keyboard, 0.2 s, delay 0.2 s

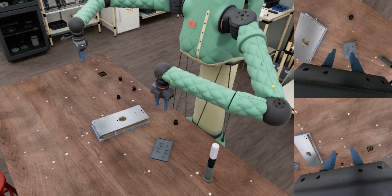R -395 756 1348, -1 100 0, -49 0 87, 44. L 75 843 1000, 0 100 0, 77 0 -63, 44. Base. Camera 1061, 0 62 78, 100 0 0

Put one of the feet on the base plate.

R> d22 f26 w24 e5 L> d22 f30 w23 q7
